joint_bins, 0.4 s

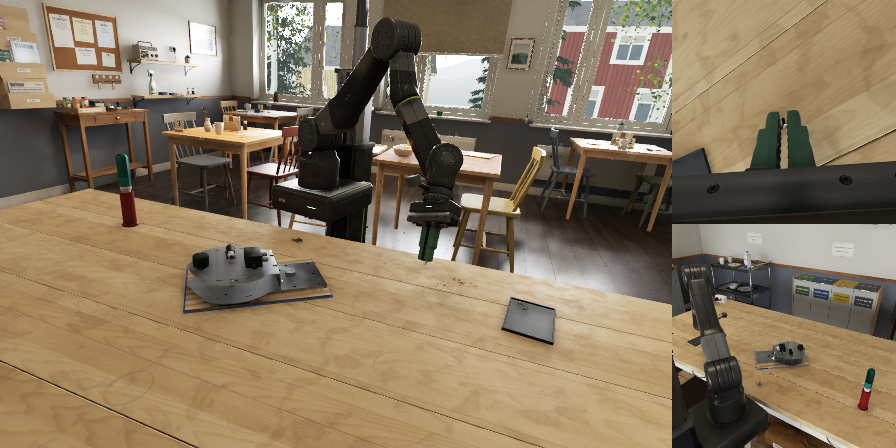R joints -70 55 84 -55 34 -47, 406 545 868, 53 12 -84, -22 -94 -28, 6. Torso joints 463. Base. Camera 1214 813 1227, -80 -50 -34, -55 84 5

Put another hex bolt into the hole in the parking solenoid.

156 111 144 171 121 139 8 128 128 128 128
